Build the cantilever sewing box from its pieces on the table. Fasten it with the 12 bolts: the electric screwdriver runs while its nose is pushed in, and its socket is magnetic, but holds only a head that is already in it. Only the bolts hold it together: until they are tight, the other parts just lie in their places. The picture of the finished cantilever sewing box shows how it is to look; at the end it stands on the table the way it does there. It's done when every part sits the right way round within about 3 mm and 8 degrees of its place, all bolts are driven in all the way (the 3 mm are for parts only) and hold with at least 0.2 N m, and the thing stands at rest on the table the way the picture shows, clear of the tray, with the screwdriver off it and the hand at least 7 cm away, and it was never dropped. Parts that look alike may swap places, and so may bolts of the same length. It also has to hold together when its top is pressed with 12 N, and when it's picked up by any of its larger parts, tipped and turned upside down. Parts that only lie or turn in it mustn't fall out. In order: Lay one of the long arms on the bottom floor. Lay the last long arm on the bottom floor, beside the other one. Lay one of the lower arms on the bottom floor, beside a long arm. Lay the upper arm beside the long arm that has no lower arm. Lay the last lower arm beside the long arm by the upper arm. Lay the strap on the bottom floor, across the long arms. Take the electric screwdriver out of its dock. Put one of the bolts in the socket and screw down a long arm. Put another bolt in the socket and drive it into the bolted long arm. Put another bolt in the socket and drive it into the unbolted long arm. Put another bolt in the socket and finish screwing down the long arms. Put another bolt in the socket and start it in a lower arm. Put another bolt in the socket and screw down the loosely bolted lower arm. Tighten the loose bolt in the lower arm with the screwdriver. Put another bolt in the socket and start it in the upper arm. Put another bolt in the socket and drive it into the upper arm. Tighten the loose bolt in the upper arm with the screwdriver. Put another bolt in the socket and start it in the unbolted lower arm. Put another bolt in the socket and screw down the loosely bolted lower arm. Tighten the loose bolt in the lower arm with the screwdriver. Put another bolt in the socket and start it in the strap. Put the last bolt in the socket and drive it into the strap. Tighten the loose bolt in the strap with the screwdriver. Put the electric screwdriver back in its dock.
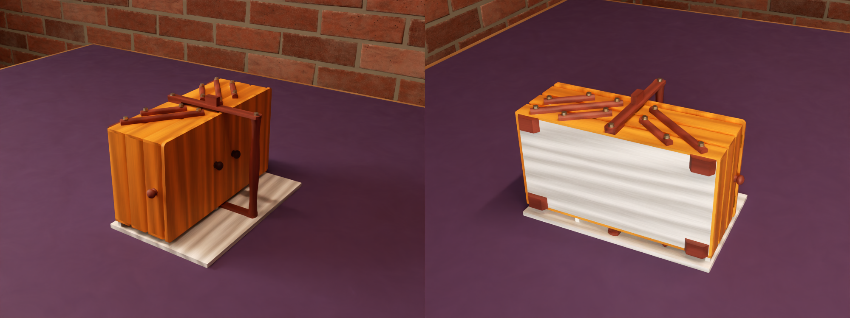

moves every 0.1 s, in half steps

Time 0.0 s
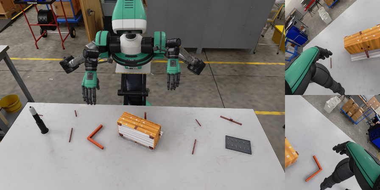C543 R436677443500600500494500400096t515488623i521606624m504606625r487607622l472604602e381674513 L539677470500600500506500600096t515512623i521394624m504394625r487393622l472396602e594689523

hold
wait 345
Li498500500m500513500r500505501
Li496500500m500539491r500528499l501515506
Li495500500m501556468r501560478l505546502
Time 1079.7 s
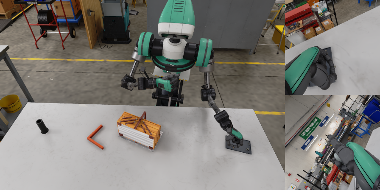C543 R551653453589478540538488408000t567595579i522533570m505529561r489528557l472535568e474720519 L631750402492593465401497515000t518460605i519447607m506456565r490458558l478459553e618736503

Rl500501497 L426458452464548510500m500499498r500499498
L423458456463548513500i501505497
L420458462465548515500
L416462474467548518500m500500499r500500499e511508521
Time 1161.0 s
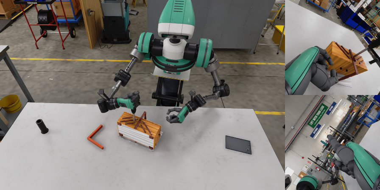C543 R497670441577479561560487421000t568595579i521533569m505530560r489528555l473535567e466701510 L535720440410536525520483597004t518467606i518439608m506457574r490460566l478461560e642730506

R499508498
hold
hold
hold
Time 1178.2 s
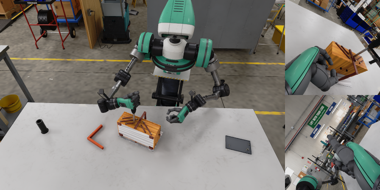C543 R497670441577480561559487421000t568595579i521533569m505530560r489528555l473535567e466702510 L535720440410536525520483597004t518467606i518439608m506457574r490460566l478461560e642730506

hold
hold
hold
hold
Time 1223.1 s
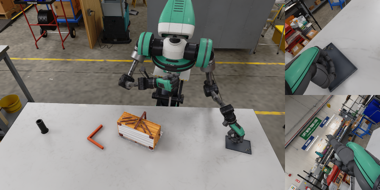C543 R552653453589477540538488408000t568595579i521533569m505530560r488528555l473535567e471717519 L641758417489598483418500557000t518457606i520448608m506456565r490458558l479459553e629740519

L501492494498562501500t503482487i503516488
L501492494498564501500
L501492494498564501500t503481486i503517487
L503494493500562500500i504518487m500499499
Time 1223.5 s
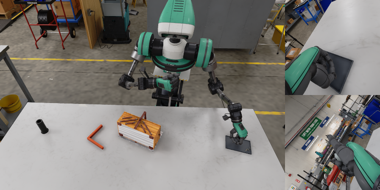C543 R552653453589477539538488408000t568595579i521533569m505530560r488528555l473535567e471718519 L640756416482598490451500587000t518457606i520448608m506456565r490458558l479459553e639737523

L500494493500562500500t504480485i504518486r500500499l500500499
L500494493499562503500
L501494494499562503500
L501492494498562501500i505519485
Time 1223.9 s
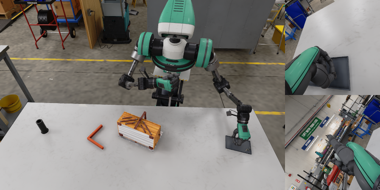C543 R552653453589477539538488408000t568595579i521533569m505530560r488528555l473535567e471718520 L640755415480598499493500600000t517457606i519448608m506455564r490458557l478459552e648732522

L500494496498564501500t503484488i503515489m500501501r500500501l500500501
L500496496501564502500t501493495i501506496m500501505r500501502l501502503
L501496497501562502500t500503500i499497500m500500506r500502506l500501505
L501498497500562500500m500500504r500501504l500501504
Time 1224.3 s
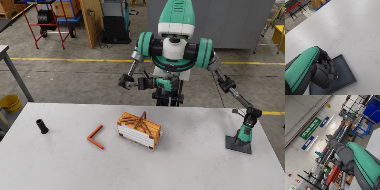C543 R552653453589477539538488408000t568595579i521533569m505530560r488528555l473535567e471718520 L640755414481598508538500593000t517459606i519446608m506456569r490459561l479461556e654725515

L501498497498562501500t500504500i499496500m500500502
L501498497498562501500i500498500m500500502r500500502l500500502
L500498500500562500500t500503500i500498500m500500502
L497498499500562500500m500500502r500500502l500500502
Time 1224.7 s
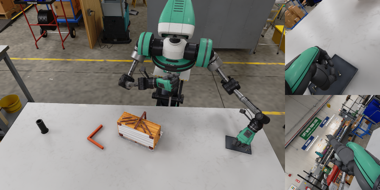C543 R552653453589477539538488408000t568595579i521533569m505530560r488528555l473535567e471718520 L640755414486598515574500567000t517463606i519444608m506456572r490459564l478461558e655718504

L499498498500562500500m500500502r500500502
L497498499500562500500i499499500l501500501
L497498499500562500500m500500502
L497498499500562500500t501501500i500499500
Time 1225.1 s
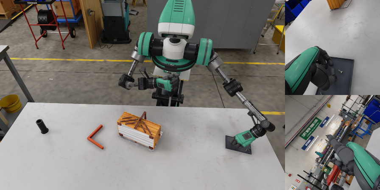C543 R552653453589477539538488408000t568595579i521533569m505530560r488528555l473535567e471718520 L640755414494598520596500528000t517463606i518442608m507456574r490459566l479461559e651710490

L499498498500560500500t500501500
L498500501500558500500t500501500
L498498501502548499500
L498498501501534497500
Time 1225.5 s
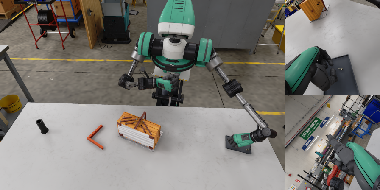C543 R552653453589477539538488408000t568595579i521533569m505530560r488528555l473535567e471718520 L640755414502598521600500491000t517464606i519442608m506456575r490459566l479461559e642699477

L500498500499518498500
hold
hold
hold
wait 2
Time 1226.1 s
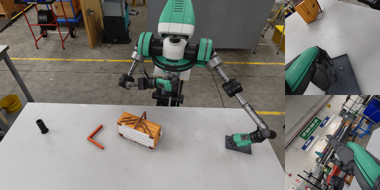C543 R552653453589477540538488408000t568595579i521533569m505530560r488528555l473535567e471718519 L640755414503598521599500486000t517464606i519442608m507456575r490459566l479461559e640696475

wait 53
L500504504500502500500
L502510511
L504518514500502500500
L506524517500502500500
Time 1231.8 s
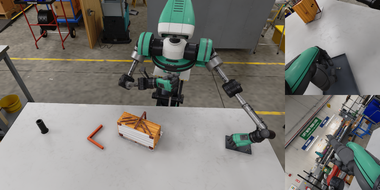C543 R552653453589477540538488408000t568595579i521533569m505530560r488528555l473535567e471718519 L641757416503598521599500485000t517464606i519442608m507456575r490459566l479461559e641699476

L504522514500502500500
L502516508500502500500
L499512503
L498510501
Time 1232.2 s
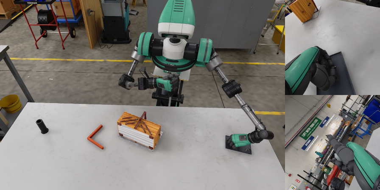C543 R552653453589477540538488408000t568595579i521533569m505530560r488528555l473535567e471718519 L641761417504598521599500483000t517464606i519442608m507456575r490459566l479461559e642701477

L500508500
hold
hold
hold
Li499499501
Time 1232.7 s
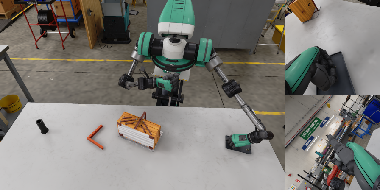C543 R551653454589477540538488408000t568595579i521533569m505530560r488528555l473535567e471718520 L641761417503598521599500483000t518464605i519442607m506456575r490459566l479461559e641700477

Lt499501502
Lt500499501i500501501
Lm500500499
Lt500497499i500503499m500500497r500500498l500500498
Lt500496498i501504498r500500497
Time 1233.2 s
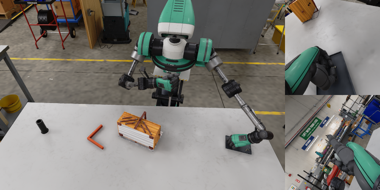C543 R551653454589477540538488408000t568595579i521533569m505530560r488528555l473535567e471718520 L641761417504598520599500483000t518462605i519444607m507456572r490459565l479461558e641700477

Lm500500497l500500497
Lm500500497r500500497
Lm500500497r500500497l501500498
Lm500500497l501499498
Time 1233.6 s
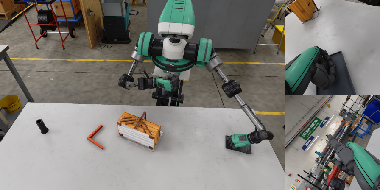C543 R551653454589477540538488408000t568595579i521533569m505530560r488528555l473535567e471718519 L641762417504598521599500483000t518460604i520446605m507456569r490459561l479461556e641700477

Lm500500497r500500497l500499498
Li500501500m500500497l500500498
Lt500498500m500500497r500499497l500500498
Lm500500497l500499498
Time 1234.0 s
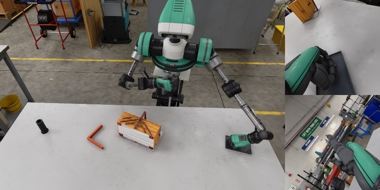C543 R552653454589477540538488408000t568595579i521533569m505530560r488528555l473535567e471718519 L641762417504598521599500483000t518460604i519446605m507456565r491459558l479460553e641700477

Li500502500m500499498
Lm500499498r499499499l500499499
Lr499499499l500499499
hold
Lr500499499
hold
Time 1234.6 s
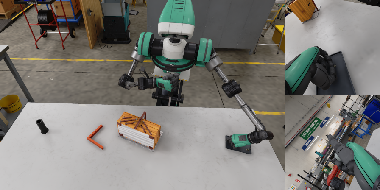C543 R551653454589477540538488408000t568595579i521533569m505530560r488528555l473535567e471718520 L641761417504598521599500483000t518460604i519446606m507455563r490457556l478458551e641700477

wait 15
Lt500497500i500502500
Ri501501495 L501494502t500496499i500503499
Ri501501496m500502498r500502497 L501482502
Rl500501497 L489466509506496501500t501496498i501505498
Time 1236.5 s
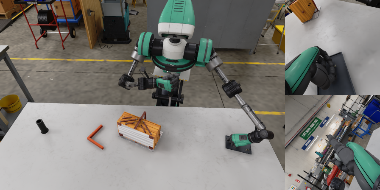C543 R552653453589477539538488408000t568595579i522533569m505530560r489528555l473535567e471718519 L641759417504598521599500484000t518459605i519446607m507455563r490457556l478458551e642701478

Rr500501498 L472454520513490502500
Ri500501497 L454454533522484501500e524528532
L440458544529478501500t501495498e531524535
L431462552533474501500e536516536
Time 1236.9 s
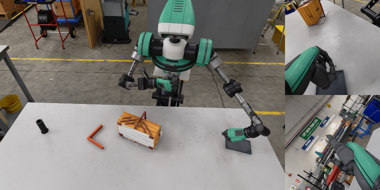C543 R552653453589477540538488408000t568595579i522533569m505530560r489527556l473535567e471718519 L630750425500593536600502496000t518460605i519447607m507455563r490457556l478458551e647706484

L428462554534474502500e539504537
L428462554535474504500t500495497e541496531
Rm500502499 L427462552536472506500
L423464547537470507500e518510526
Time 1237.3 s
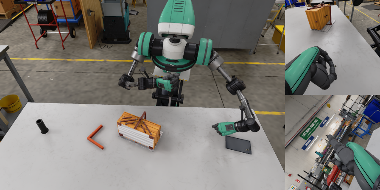C543 R552653453589477540538488408000t568595579i522533569m505529560r489527556l473535567e471718519 L615742437489581557599502515000t518459606i519447607m507455563r490457556l478458551e655707491

L422466541537470507500
L418470534537472510500
L414476532536472513500
L409478528536470516500
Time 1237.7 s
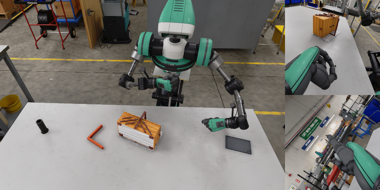C543 R552653453589477540538488408000t568595579i522533569m505529560r489527556l473535567e471717520 L597735444471563572594502535000t518459606i519447607m507455563r490457556l478458551e655711496

L407480524537470517500
L407480520535470518500
L406480516536468520500
R500504500 L408480510535466523500
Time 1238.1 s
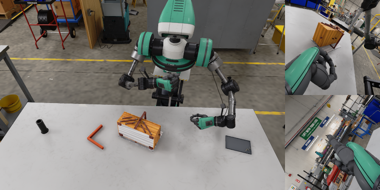C543 R552653453589477540538488408000t568595579i522533569m505529560r489527556l473535567e471717520 L576730448448538576583502555000t518459606i519447607m507455563r490457556l478458551e653718501

R500514500499502503500 L409480505536464527500
R500524500 L409480497536464532500
R500530500500504500500 L409480490535462535500
R500530500500504500500 L411480485535460537500
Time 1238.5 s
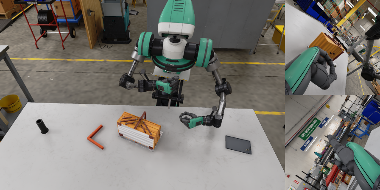C543 R552658453590477538536488407000t568595579i522533569m505529560r489527556l473535567e471720522 L556725447425505566566503575000t518459606i519447607m507455563r490457556l478458551e646728508

R500524500 L412482484532462537500
R501514502 L424486495524470527500
L437488508514482515500
L453492515506490506500
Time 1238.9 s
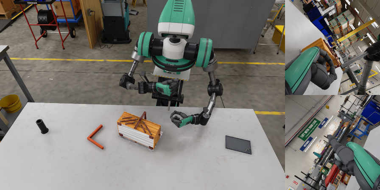C543 R552661453590478537535488407000t568595579i522533569m505529560r489527556l473535567e472722524 L541721446416483551552500586000t518459606i519447607m507455563r490457556l478458551e635736515

L466494517
L481496512
R498498501 L493498504
Re492498498 L498500501
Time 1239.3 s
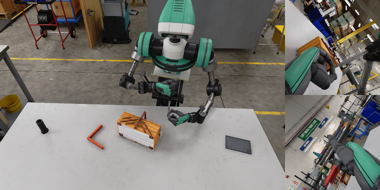C543 R552661453590478537535488407000t568595579i522533569m505529560r489527556l473535567e472722524 L538720447415482550551500586000t518459606i519447607m507455563r490457556l478458551e634737517

hold
hold
hold
hold
hold
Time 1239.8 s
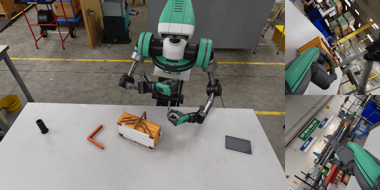C543 R551661453590478537535488407000t568595579i522533569m505529560r489527556l473535567e471721523 L538720447415482550551500586000t518459606i519447607m507455563r490457556l478458551e634737516

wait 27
Lt501496498
hold
hold
hold
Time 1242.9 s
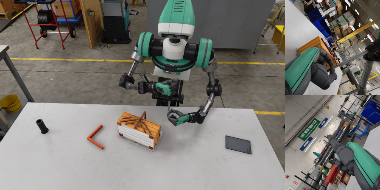C543 R551661453590478537535488407000t568595579i522533569m505529560r489527556l473535567e471721523 L538720447415482550551500586000t518459606i519447607m507455563r490457556l478458551e634737516

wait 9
L499496503500496500500
L500494504498492501500
L501494506498490501500
L499494506500490500500
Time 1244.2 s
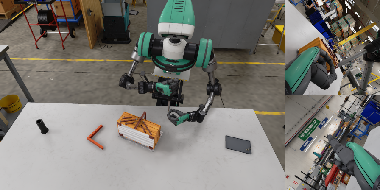C543 R551661453590478537535488407000t568595579i522533569m505529560r489527556l473535567e471721523 L538719448413482546547501588000t518459606i519447607m507455563r490457556l478458551e635738519

hold
hold
L501498502
hold
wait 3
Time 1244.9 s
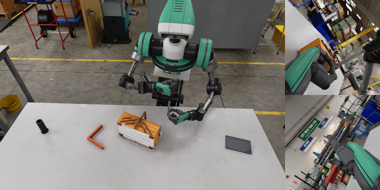C543 R551661453590478537535488407000t568595579i522533569m505529560r489527556l473535567e471721523 L537719448412482544544501590000t518459606i519447607m507455563r490457556l478458551e635738520

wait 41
L500498500
L500494500
L500490500500498500500
hold
hold
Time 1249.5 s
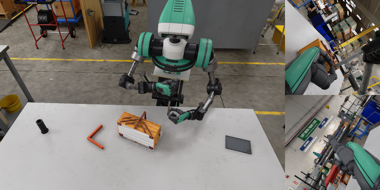C543 R551661453590478537535488407000t568595579i522533569m505529560r489527556l473535567e471721523 L537718448411482543544501590000t518459606i519447607m507455563r490457556l478458551e636738520

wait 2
L501498502
hold
L500500500
L498502501
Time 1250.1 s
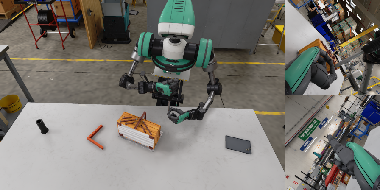C543 R552661453590478537535488407000t568595579i522533569m505529560r489527556l473535567e471722523 L537718448411482543544501590000t518459606i519447607m507455563r490457556l478458551e636738520

hold
L501504502
hold
L500502500
